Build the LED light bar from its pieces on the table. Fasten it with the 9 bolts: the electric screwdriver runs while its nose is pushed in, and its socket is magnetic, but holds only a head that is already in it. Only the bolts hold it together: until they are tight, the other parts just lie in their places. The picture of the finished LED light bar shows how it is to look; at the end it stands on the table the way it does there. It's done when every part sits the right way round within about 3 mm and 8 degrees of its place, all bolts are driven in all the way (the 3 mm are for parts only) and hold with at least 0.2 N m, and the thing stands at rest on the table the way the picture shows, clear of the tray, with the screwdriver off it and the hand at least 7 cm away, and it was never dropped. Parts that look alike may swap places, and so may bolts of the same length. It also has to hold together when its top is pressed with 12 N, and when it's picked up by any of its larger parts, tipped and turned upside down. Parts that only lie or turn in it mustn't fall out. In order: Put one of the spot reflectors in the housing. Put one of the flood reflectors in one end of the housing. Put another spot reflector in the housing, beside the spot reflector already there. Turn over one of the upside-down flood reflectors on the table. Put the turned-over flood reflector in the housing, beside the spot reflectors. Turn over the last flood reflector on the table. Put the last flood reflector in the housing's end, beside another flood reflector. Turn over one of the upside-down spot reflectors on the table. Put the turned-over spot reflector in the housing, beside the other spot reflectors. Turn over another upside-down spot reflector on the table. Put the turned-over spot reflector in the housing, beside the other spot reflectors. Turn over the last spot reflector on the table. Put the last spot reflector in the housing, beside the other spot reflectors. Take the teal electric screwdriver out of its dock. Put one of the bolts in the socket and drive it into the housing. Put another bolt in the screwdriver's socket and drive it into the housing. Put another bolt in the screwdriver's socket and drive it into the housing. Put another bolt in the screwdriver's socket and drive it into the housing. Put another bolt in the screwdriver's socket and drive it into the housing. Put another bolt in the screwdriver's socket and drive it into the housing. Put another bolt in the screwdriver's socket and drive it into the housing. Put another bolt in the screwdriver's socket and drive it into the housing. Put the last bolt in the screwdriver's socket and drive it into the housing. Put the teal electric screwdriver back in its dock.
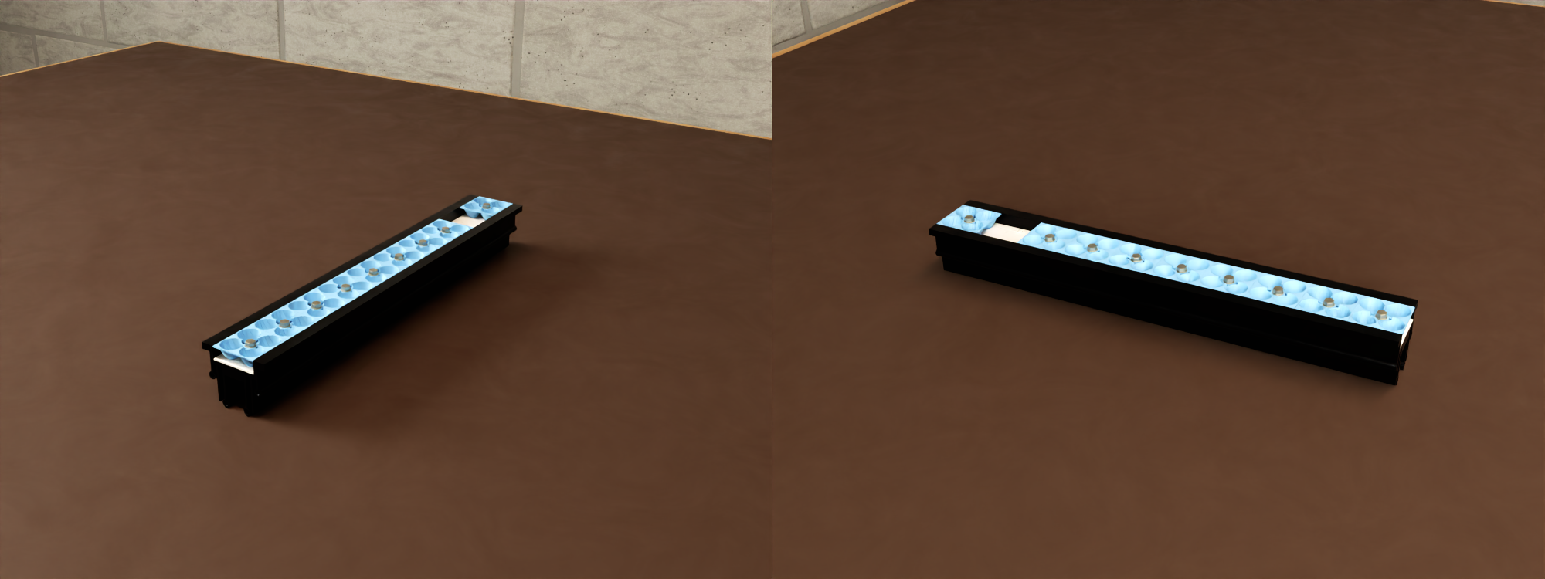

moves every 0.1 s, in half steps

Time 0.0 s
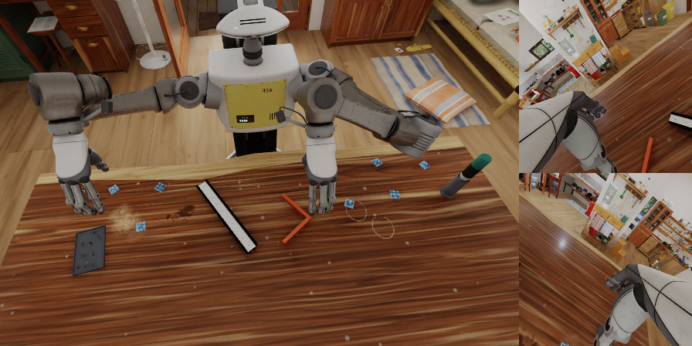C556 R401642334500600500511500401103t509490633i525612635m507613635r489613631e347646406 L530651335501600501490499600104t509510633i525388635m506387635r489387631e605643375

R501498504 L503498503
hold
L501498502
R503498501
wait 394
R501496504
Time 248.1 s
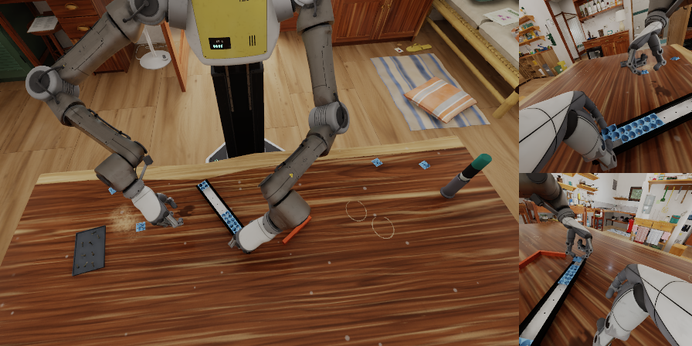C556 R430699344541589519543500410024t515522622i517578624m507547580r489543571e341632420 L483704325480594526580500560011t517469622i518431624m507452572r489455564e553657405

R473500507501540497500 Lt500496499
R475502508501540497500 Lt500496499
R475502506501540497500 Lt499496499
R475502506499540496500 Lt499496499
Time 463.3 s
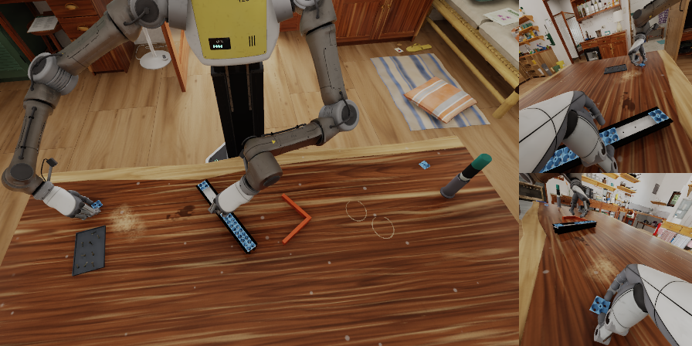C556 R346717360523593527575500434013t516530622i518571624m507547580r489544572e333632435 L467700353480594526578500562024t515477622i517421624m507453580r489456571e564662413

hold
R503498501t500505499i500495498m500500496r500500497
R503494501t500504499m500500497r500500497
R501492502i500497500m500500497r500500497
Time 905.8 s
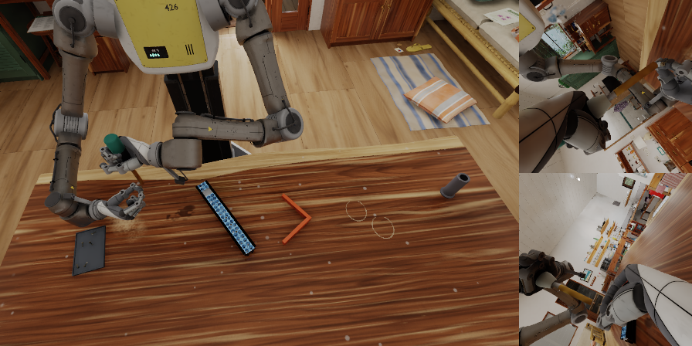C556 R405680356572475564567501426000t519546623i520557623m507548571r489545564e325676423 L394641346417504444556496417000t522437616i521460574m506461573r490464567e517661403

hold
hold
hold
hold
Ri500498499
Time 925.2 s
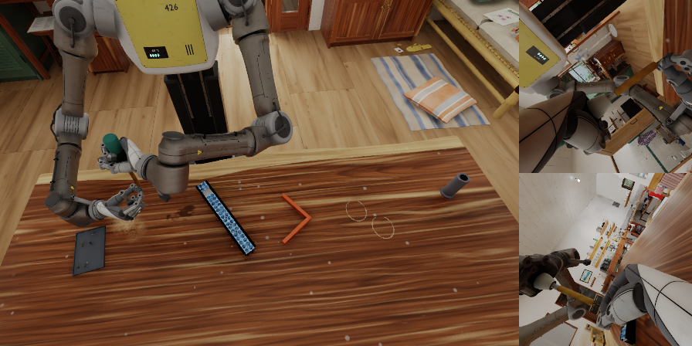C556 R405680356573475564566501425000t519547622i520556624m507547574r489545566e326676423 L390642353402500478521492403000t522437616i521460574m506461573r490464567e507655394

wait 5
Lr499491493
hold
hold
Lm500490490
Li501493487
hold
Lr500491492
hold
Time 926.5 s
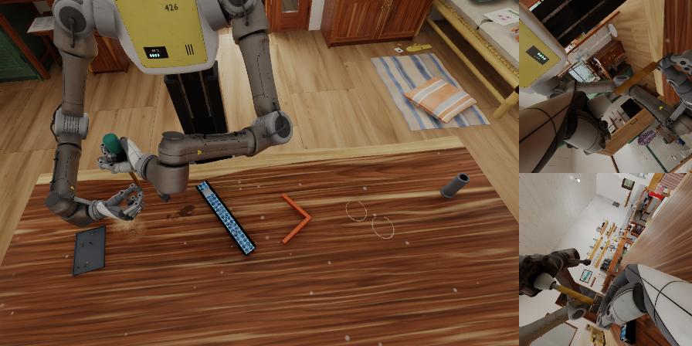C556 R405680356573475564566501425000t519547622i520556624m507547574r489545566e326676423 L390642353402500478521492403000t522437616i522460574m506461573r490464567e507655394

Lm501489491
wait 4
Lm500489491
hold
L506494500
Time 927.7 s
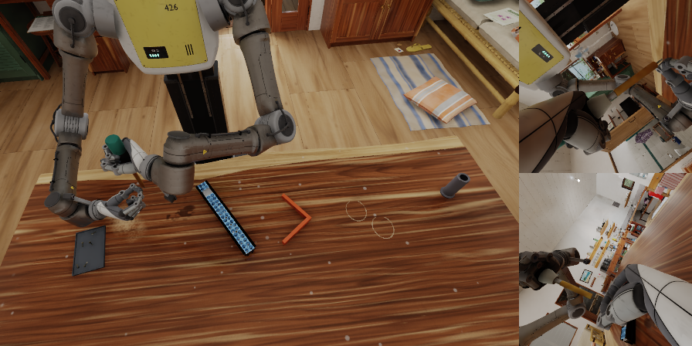C556 R405680356573475564566501425000t519547622i520556624m507547574r489545566e326676423 L395640349403503475525494403000t522437616i522460574m506461573r490464567e511654394

R497502499t500503499 L587496462503486497500e554492517
R494508494499500503500i500498499 L591504463502486499500
R486514490495504506500t500499499i500500499m500500502r500499502 L591510463500484500500i500493487e552500525
R479516488490510509500t499498500i499501500m499500505r500499504 L588518466500482500500
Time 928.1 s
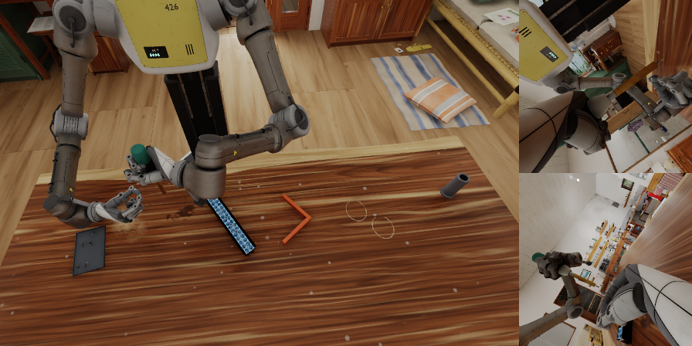C556 R403683354574477563565502424000t519546622i520556624m507547575r489545567e326675422 L414641340407503464535496407000t522437616i522460574m506461573r490464567e522654399

R471514488488516516500t499493500i499505500m499500506r500499505 L584524467499484498500
R469510489486520521500i499505500m500500502 L581530470499484498500e536502528
R467510489483522524500m500501502 L583532470500484500500
R468510491483524526500 L585532471500484500500
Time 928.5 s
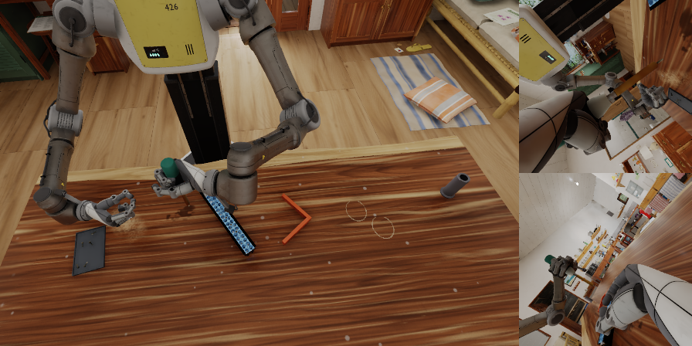C556 R397686351584494554555502416000t518540622i519561623m507547579r489544571e319673427 L431647332411503454546495411000t522437616i521460574m506461573r490464567e531655406

R468510491486524528500m500500501 L586534468499484498500e530500522
R470510491488524527500 L585534465499484498500
R470510491489524526500 L587534462501484497500
R470508491490524528500 L585534465502484499500e518496511
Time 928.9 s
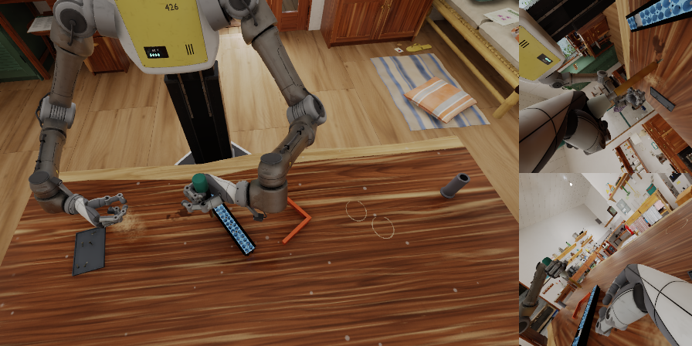C556 R391690347591516539539503408000t518540622i519562624m507547580r489544572e311670434 L450655324417503444556495417000t522437616i521460574m506461573r490464567e536656411

R469510489491524530500 L586532466502484499500r499491492
R469510489493524530500 L585534469499484498500
R470510491493524530500 L573536473499486498500m500489491
R470512491495524531500 L554538479501490497500
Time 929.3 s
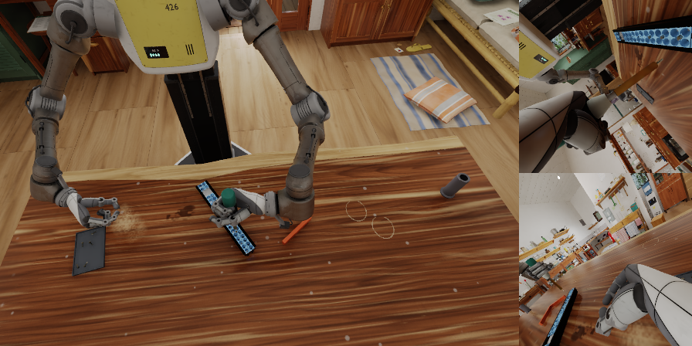C556 R384694344590538522522504402000t518540622i519562624m507547580r489544572e302664439 L467663317424503436564495424000t522437616i521460574m506461573r490464567e539656414

R472510492497524530500 L532538488501494497500e497500497
R474510491496524528500 L513534496
R474510491497524530500 L504526501
R474512489499524530500 L501514502502498499500
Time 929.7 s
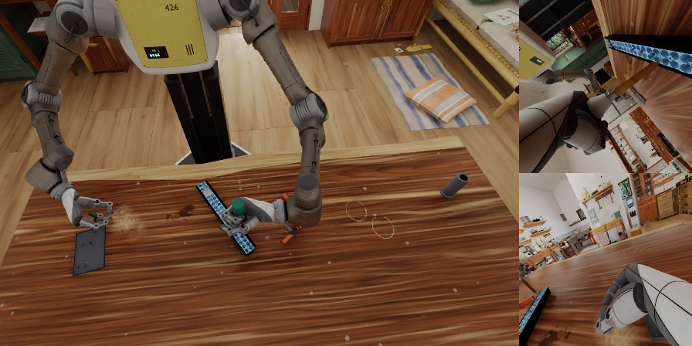C556 R378697341582557506504505400000t518540622i519562624m507547580r489544572e299662444 L472671315425503434566495425000t522437616i521460574m506461573r490464567e538657414

R474512489501524531500
R475512487503524530500
R472512486506526532500
R472514486506526532500
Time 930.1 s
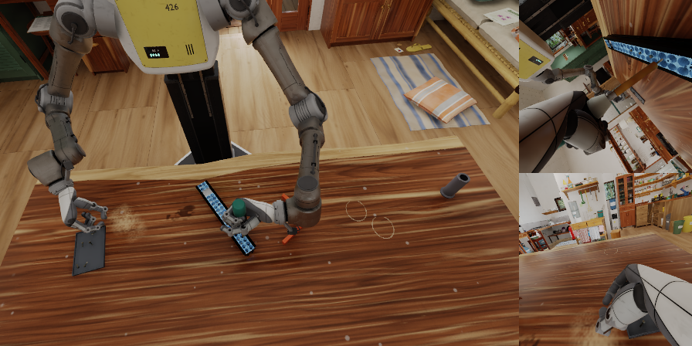C556 R371700337568573494486505401000t518540622i519562624m507547580r489544572e306669447 L472671315426503433567496426000t522437616i521460574m506461573r490464567e538657414

R474514485508524531500
R475516487510522531500 Lm501489491
R474516485512524530500
R474516485512524530500
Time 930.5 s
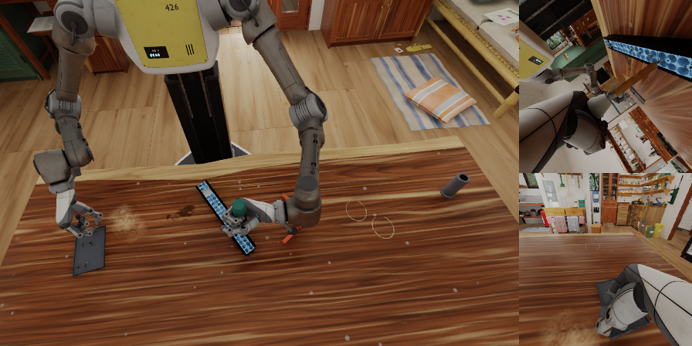C556 R366703334552585490471506405000t518540622i519562624m507547580r489544572e313673443 L472671315426503433567496426000t522437616i521460574m506461573r490464567e538657414

R474516485513524529500
R474516485516524531500
R474514483518524530500
R474514483517522528500 Lm500489491
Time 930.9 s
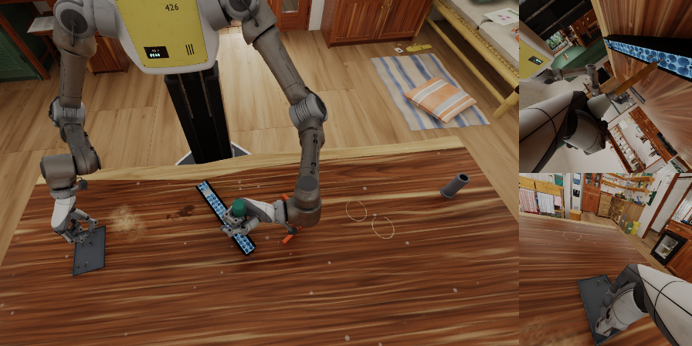C556 R358707330529595492451507413000t518540622i519562624m507547580r489544572e318675434 L472671315426503433567496426000t522437616i521460574m506461573r490464567e538657414

R474516485519522526500
R479514488517520522500
R487510492512514517500 Lm499489491
R492506496507508510500
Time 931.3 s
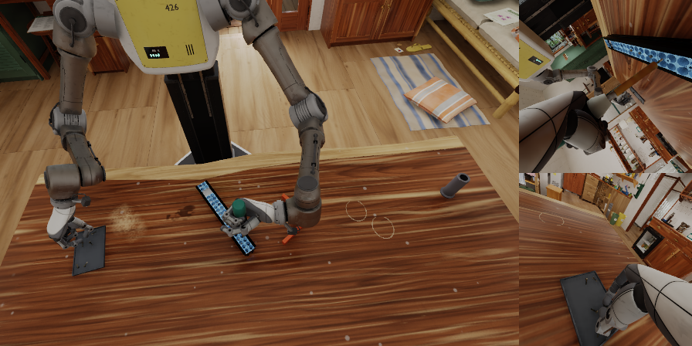C556 R354710327515599499440508420000t518540622i519562624m507547580r489544572e323675425 L472671315426503433567496426000t522437616i521460574m506461573r490464567e538657414

hold
hold
R499498503
hold
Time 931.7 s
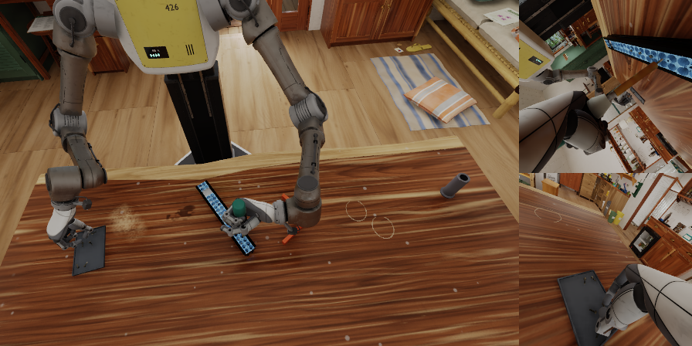C556 R353710327512599501438508422000t518540622i519562624m507547580r489544572e323675424 L472671315426503433567496426000t522437616i521460574m506461573r490464567e538657414

L499498503
hold
hold
hold
Lm500489491
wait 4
Li501493487
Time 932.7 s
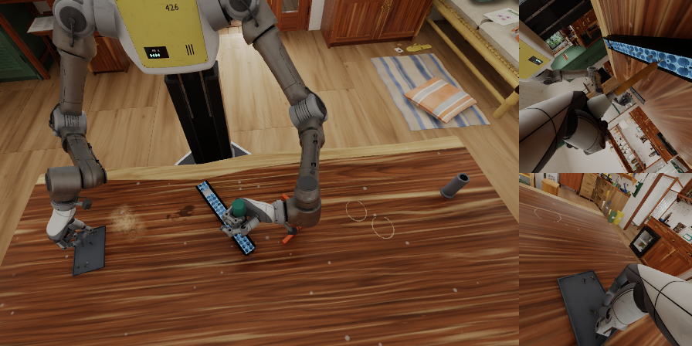C556 R353710327512599501438508422000t518540622i519562624m507547580r489544572e323675424 L472672315426503433567496426000t522437616i522460574m506461573r490464567e538657414

hold
Lm501489491
hold
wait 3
Lm500489491
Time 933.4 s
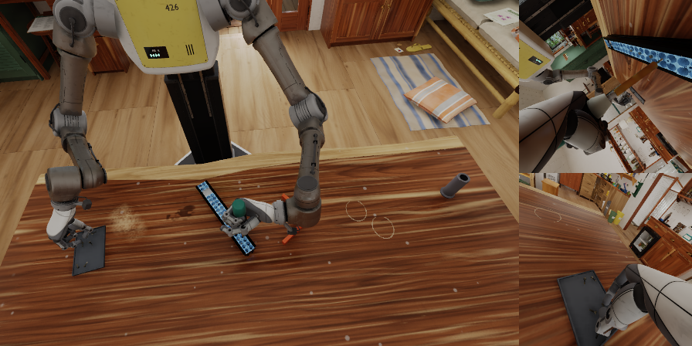C556 R353710327512599501438508422000t518540622i519562624m507547580r489544572e323675424 L472672315426503433567496426000t522437616i522460574m506461573r490464567e538657414

hold
hold
Lm499489491
hold
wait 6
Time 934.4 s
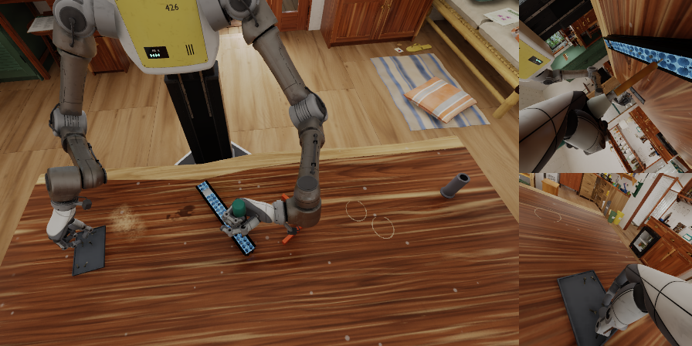C556 R353710327512599501438508422000t518540622i519562624m507547580r489544572e323675424 L472672315426503433567496426000t522437616i522460574m506461573r490464567e538657414

Li500493487
hold
hold
hold
Lm500489491
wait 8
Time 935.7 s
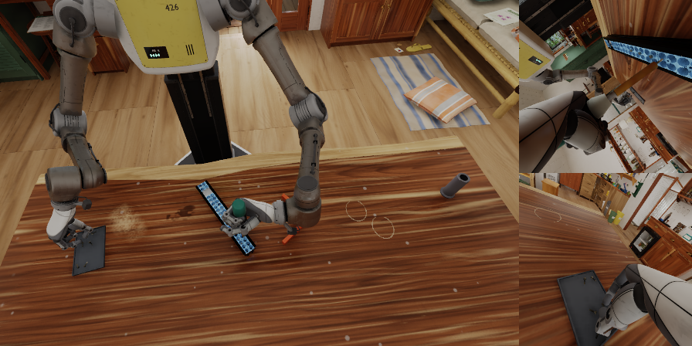C556 R353710327512599501438508422000t518540622i519562624m507547580r489544572e323675424 L472672315426503433567496426000t522437616i521460574m506461573r490464567e538657414

Lm501489491
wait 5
Lm500489491
hold
hold
Lm499489491
L497500497
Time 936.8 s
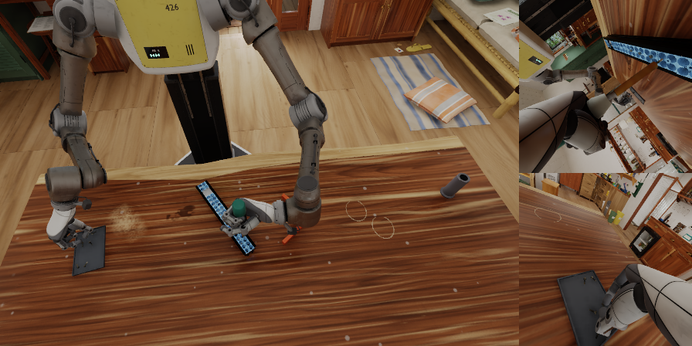C556 R353710327512599501438508422000t518540622i519562624m507547580r489544572e323675424 L472672315426503433567496426000t522437616i521460574m506461573r490464567e538657414

L491506492
L491506492
L495504497
hold
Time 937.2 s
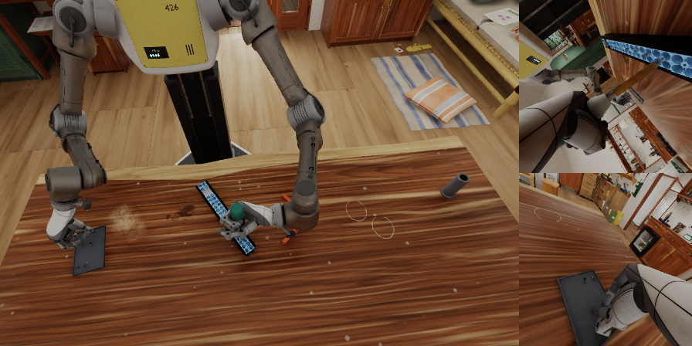C556 R353710327512599501438508422000t518540622i519562624m507547580r489544572e323675424 L471673313426503433567496425000t522437616i521460574m506461573r490464567e536658412

L501498502
hold
L499498503
hold
L499500503m500489491
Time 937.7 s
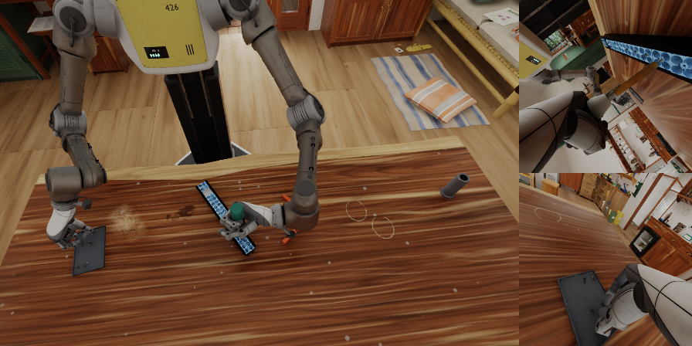C556 R353710327512599501438508422000t518540622i519562624m507547580r489544572e323675424 L470674313426503433567496426000t522437616i521460574m506461573r490464567e536658412

L499498503
hold
L501498502
L501500502
L501500504
hold
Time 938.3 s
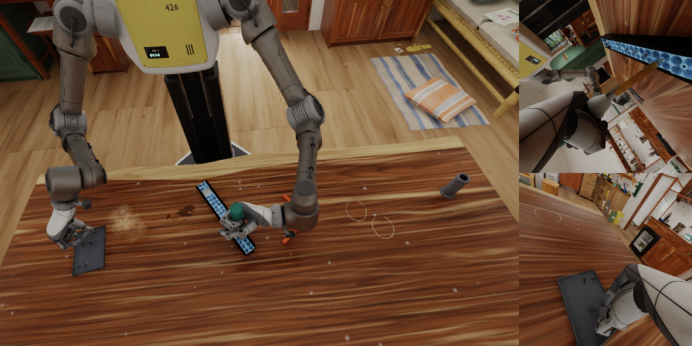C556 R353710327512599501438508422000t518540622i519562624m507547580r489544572e323675424 L470674313426503433567496426000t522437616i521460574m506461573r490464567e535658412

Lm501489491
R501498502
hold
Li501494487
hold
hold
Lm500489491
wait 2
Lm499489491
hold
